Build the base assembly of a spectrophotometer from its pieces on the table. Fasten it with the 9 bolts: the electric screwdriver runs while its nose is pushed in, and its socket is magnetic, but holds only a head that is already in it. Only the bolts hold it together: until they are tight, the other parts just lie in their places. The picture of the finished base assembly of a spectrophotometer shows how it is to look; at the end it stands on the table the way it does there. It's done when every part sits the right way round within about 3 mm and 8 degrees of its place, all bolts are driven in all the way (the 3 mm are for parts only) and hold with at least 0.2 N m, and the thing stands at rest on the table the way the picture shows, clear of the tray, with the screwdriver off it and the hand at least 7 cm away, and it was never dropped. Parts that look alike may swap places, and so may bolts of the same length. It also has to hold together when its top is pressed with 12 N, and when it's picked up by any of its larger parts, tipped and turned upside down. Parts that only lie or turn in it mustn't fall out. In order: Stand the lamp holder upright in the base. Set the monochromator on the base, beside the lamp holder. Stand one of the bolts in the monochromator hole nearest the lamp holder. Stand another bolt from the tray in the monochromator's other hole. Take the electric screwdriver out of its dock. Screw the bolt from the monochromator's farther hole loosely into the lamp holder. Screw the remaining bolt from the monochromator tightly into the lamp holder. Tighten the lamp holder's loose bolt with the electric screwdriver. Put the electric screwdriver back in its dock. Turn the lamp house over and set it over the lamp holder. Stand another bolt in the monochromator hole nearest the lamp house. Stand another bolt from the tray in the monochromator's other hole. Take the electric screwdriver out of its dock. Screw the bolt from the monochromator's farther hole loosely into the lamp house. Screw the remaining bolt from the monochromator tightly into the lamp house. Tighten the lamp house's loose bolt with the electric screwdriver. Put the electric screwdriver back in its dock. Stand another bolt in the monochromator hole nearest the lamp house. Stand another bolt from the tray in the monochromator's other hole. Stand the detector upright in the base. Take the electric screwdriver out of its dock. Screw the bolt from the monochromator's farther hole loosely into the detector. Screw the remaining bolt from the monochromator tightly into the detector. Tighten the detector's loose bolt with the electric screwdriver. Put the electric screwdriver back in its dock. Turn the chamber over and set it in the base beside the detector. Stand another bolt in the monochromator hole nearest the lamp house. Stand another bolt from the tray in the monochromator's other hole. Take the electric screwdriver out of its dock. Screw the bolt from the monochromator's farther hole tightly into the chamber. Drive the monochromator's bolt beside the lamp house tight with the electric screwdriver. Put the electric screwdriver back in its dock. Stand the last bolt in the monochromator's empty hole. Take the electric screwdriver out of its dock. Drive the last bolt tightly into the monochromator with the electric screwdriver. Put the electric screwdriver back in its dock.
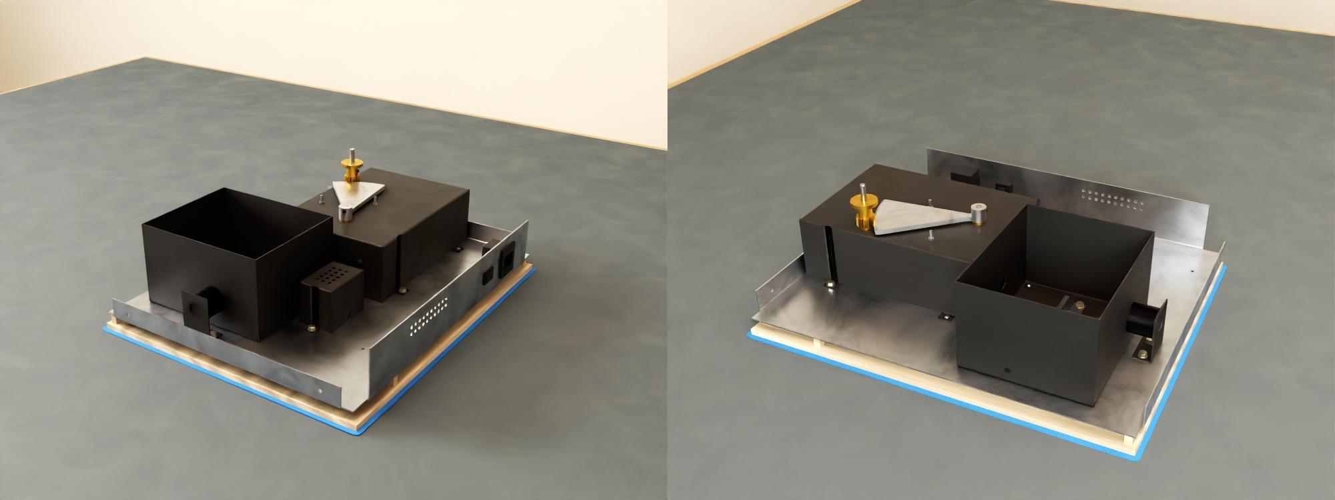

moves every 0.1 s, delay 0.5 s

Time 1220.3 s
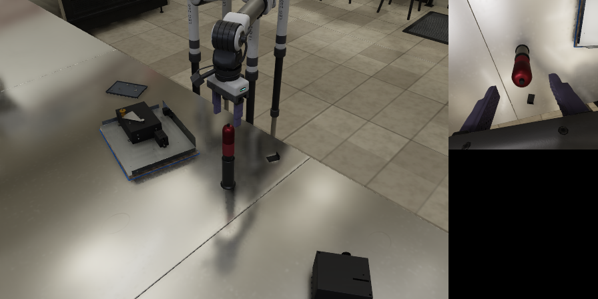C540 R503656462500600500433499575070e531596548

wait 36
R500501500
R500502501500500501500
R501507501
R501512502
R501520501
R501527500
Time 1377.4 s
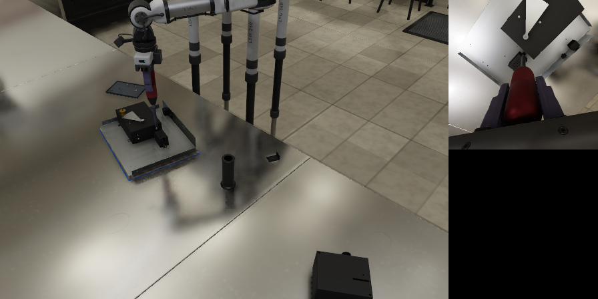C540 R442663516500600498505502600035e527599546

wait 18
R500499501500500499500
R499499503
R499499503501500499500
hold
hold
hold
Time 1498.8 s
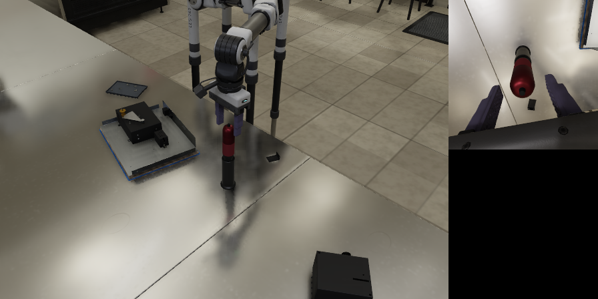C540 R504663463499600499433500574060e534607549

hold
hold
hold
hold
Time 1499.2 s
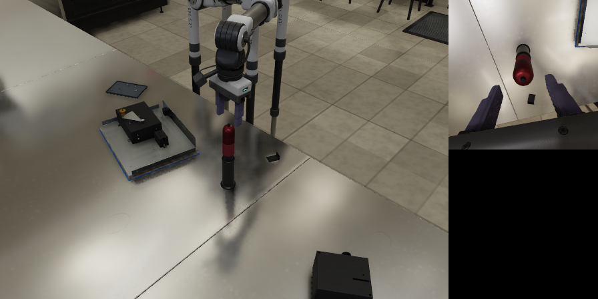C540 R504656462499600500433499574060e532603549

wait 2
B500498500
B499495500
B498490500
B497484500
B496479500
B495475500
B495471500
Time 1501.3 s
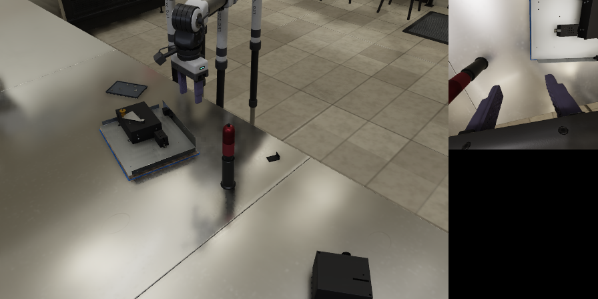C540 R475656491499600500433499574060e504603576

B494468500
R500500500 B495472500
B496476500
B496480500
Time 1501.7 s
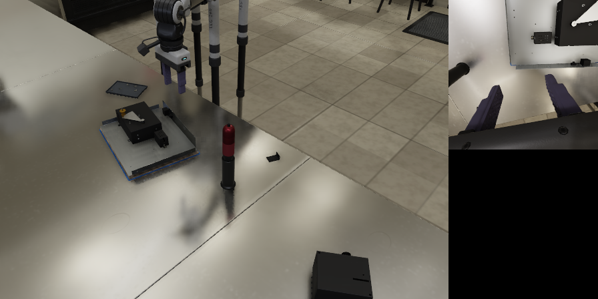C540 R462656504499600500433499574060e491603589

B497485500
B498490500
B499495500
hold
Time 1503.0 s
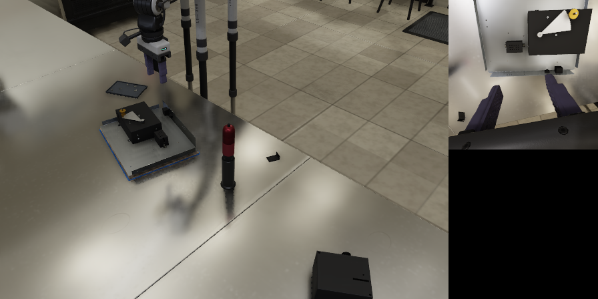C540 R448656518499600500433499574060e476603604

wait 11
R498501503501502500500
R494503508502505501472
R488507515505511502500
R481511523507517503500
R476515529508521504500
R474517534508523504500
R474518535507524505500
R474519533506524506500
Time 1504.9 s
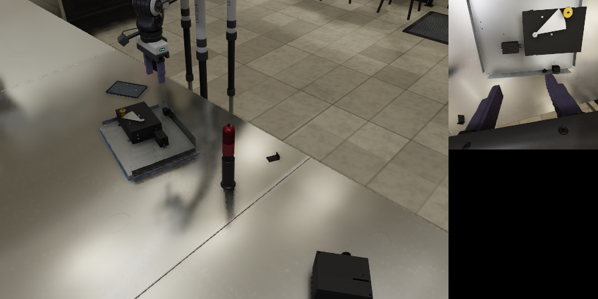C540 R446656520498600502437497578060e476604604

R473519532506524507500
R473520532506524507500
R473521533505524508500
R473521533505523508500
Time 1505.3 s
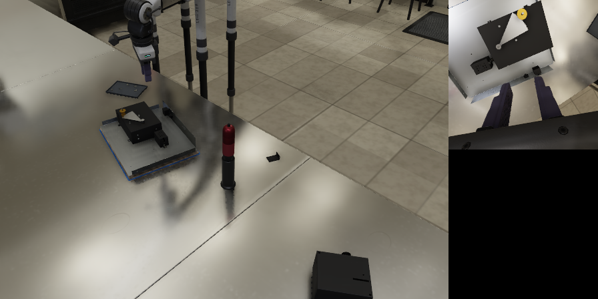C540 R436662531495599513461486591032e478607605

R473522533506523509500
R473523533506523510500
R473525533507522512500
R473527533508522513500
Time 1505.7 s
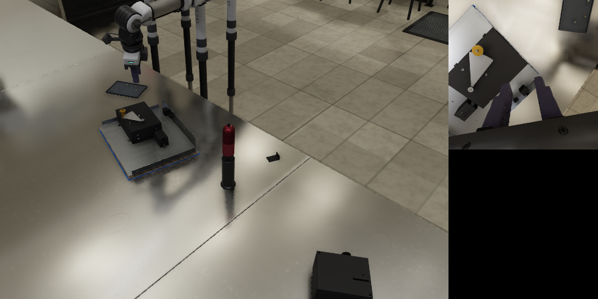C540 R424671545493597523499476597032e481614606

R473527533510521514500
R474527532511520514500
R474526532512519516500
R475525531513518517500
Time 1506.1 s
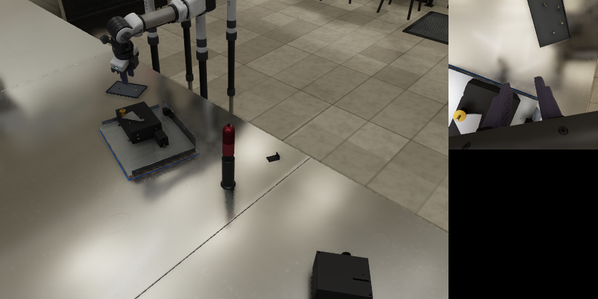C540 R411682562489593535540472587032e481623605

R475524532514517518500
R476523533515515520500
R477523531515513520500
R480522527515512519500e481533504
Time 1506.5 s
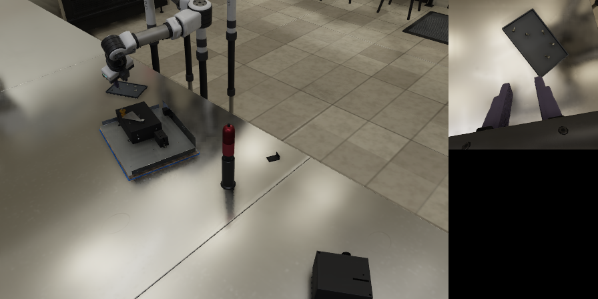C540 R399694576484583553571473565032e477637604

R485517521512509515500e484518500
R489512514508505511500e490509499
R494506507504502506500
R498503502
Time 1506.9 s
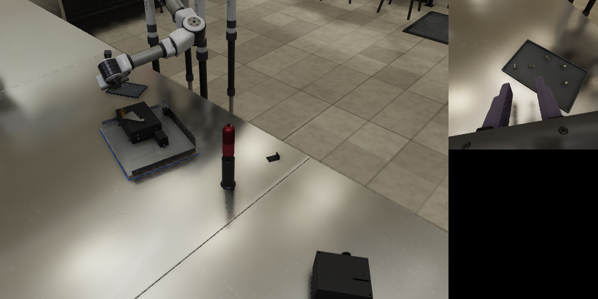C540 R388704590478564573590486540032e471653604

hold
R500500500500500500500
hold
hold
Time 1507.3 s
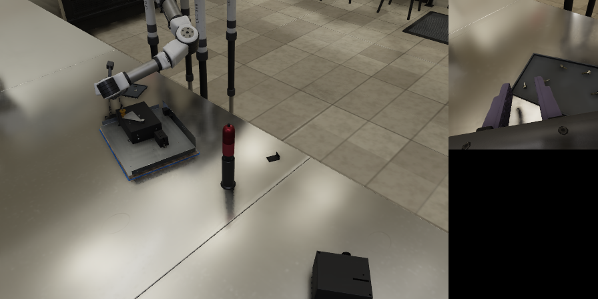C540 R382711598475547585596500528032e464663605

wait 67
R500500501
R500501503500499500480
R500502505
R500503506500498500500
R499505506
R499506506500499500500
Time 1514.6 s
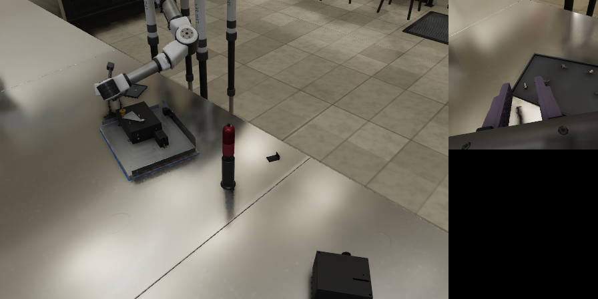C540 R381711598475546585596500528032e463664605

R500505504
R500503503
hold
hold
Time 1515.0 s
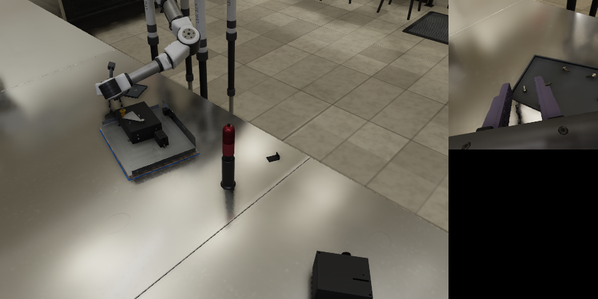C540 R381712600473546585595500530030e465665606

hold
hold
hold
hold
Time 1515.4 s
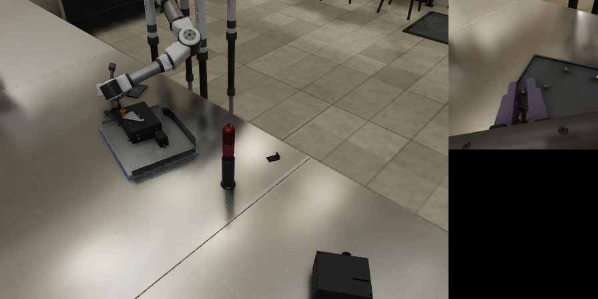C540 R381714602473546584595500530012e466666608

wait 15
R500501500
R500503500
R500505500
R500505500
hold
R500500500
hold
hold
hold
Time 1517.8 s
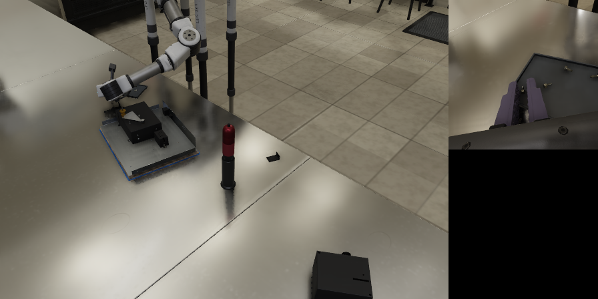C540 R381715602473546584595500530012e465666608

hold
hold
hold
hold
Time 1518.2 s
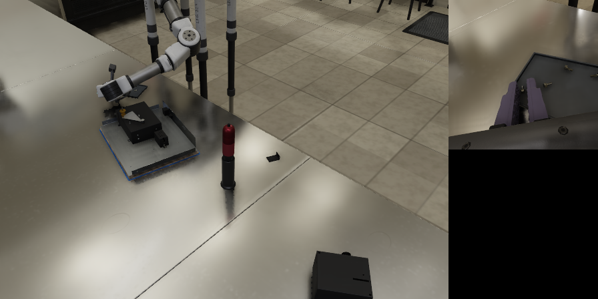C540 R381715602473546585595500530012e465666608

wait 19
R500499500
hold
hold
hold
hold
hold
hold
hold
hold
hold
hold
hold
hold
hold
hold
hold
hold
hold
hold
R500500501
hold
R500500500
hold
hold
hold
hold
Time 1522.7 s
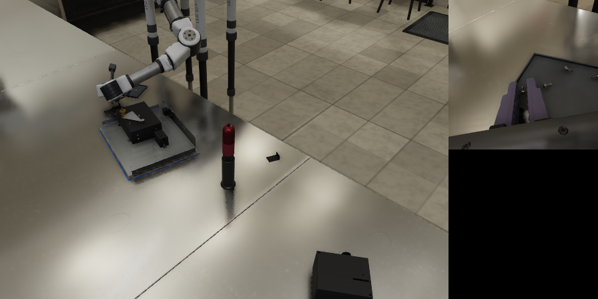C540 R381715602473546584595500530012e465666608

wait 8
R500502500
R500503500
R500503500
R500500500
hold
hold
hold
hold
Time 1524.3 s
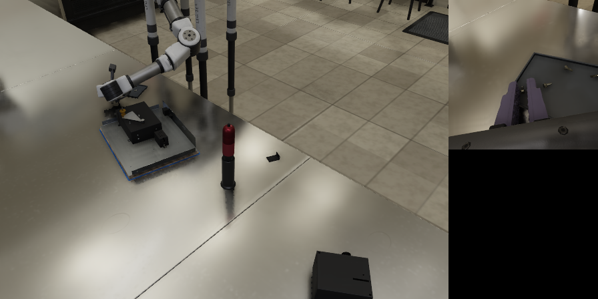C540 R381715602473546584595501530012e465666608

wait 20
R500500500500500500488
hold
hold
hold
hold
hold
hold
hold
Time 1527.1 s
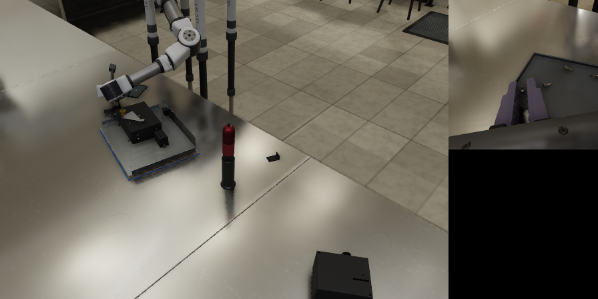C540 R381715602473546584595500530012e465666608

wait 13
R500497500
R500493500e500493500
R500490500
R500492500e499491500
R500497500
hold
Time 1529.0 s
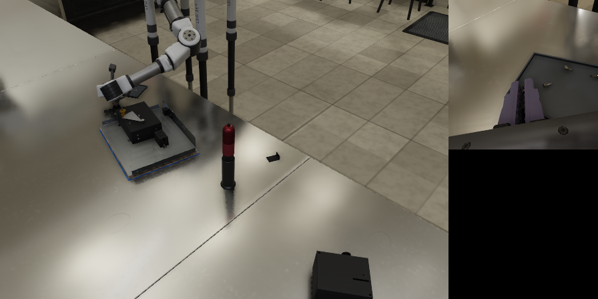C540 R381715602473546584595500530006e465666608

hold
hold
hold
hold
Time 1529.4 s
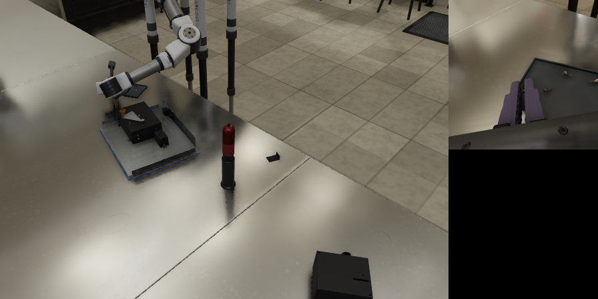C540 R381712602473546584595500530006e465663608

hold
hold
hold
hold
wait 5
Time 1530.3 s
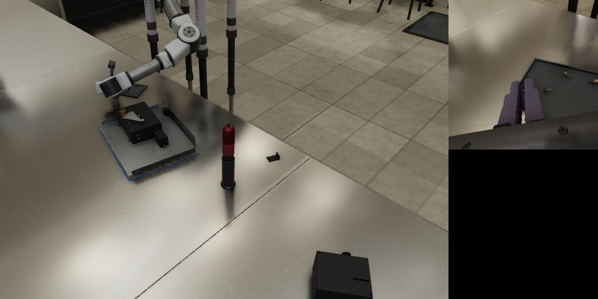C540 R381712602473546584595500530006e465663608

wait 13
R501500499500499499500
R502498498498497496500
R504496495496495491500
R507494491494490484500
R510492487493486479500
R513491484492483476500
R514492482491481475500
R514493482491479476500
R514495482492477477500
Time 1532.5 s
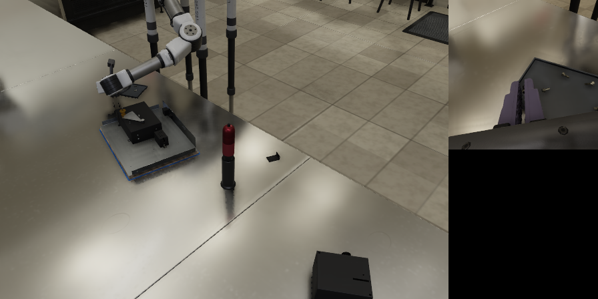C540 R382711601473550582594495535006e467661608

R514495482492475478500
R515495482492474479500
R515495482493473480500
R515494482494472481500
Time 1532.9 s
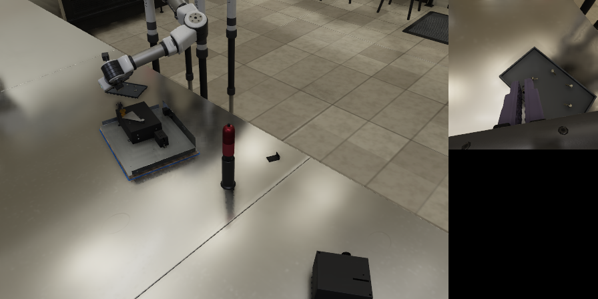C540 R387708595474566571579472555006e474648606

R514494482495471483500
R515494483495471484500
R515494484496470486500
R516494484496470487500
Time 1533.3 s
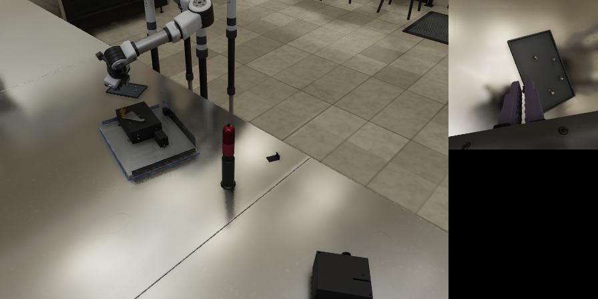C540 R393706588478582553542459581006e479635606

R515494484497469488500
R514494484498468489500
R514493483498468490500
R515493482499467491500
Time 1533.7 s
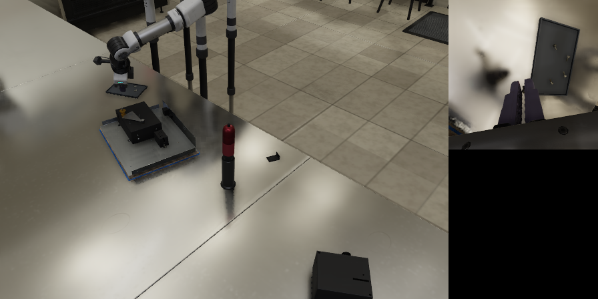C540 R400703579484592536486462591006e482623606

R516494482500467492500
R516494483500466493500
R515492484500466493500
R515492484501466493500e502490503
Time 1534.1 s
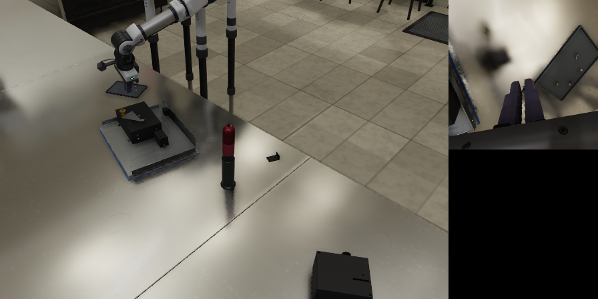C540 R407700572487596525440472575006e484614608

R515493483501466494500
R515495483501466495500
R516496483501465496500
R516497483501465497500
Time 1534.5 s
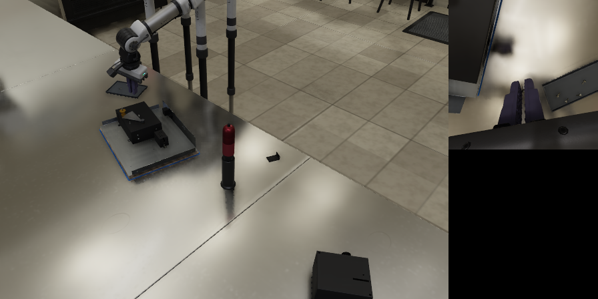C540 R413698565488597519411481541006e485608610

R516498483502466497500
R515498482502466497500
R514498482502465498500
R514498483501465499500
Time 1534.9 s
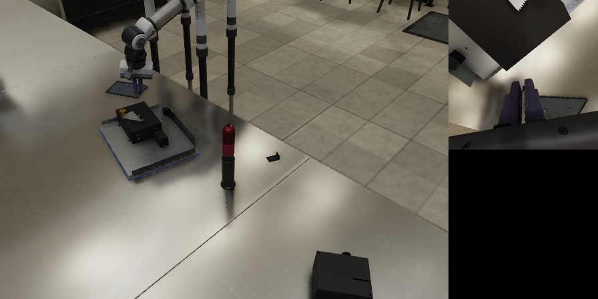C540 R421694557489598514402491484006e485604611

R515498482501466499500
R515500482501466500500
R514502482501465501500
R515503482500465501500
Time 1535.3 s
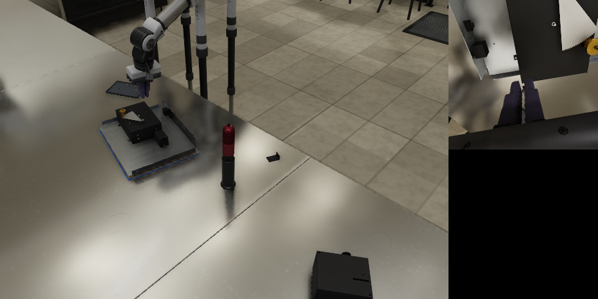C540 R428693550486599510423496436006e485601611

R515505483499465502500
R514508483499466503500
R514512483499467504500
R512517485499471504500
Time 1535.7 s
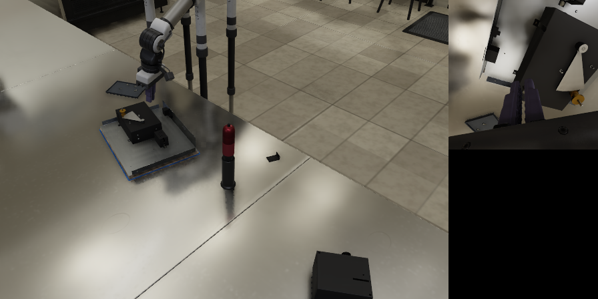C540 R434693542483599504466498406006e485599612

R510523489499478503500
R506525493499486503500
R504521497499493501500
R502515500
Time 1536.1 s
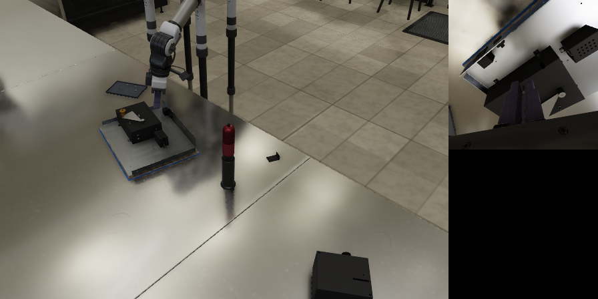C540 R440694536481598496512498401006e486599613

hold
R500502500500500500500
R500500500
hold
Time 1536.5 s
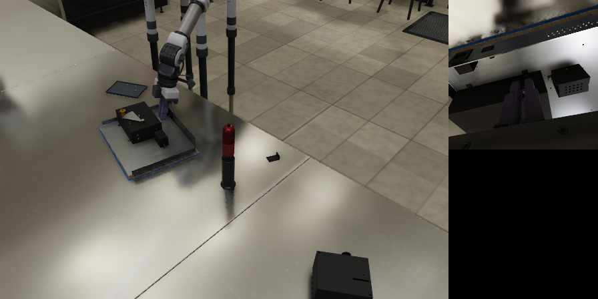C540 R445704529478597486550499414006e486604612

hold
hold
hold
hold
hold
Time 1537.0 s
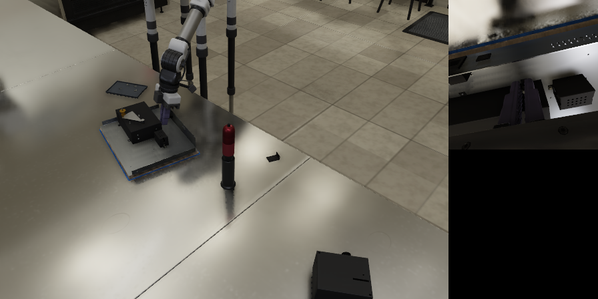C540 R445708529479597485552499415006e486606611

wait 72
R500502499
R499504499
R498505499500499499500
R498506499499499498500
R498506500499500497500
R498505499
R499504499
R500503500500500499500
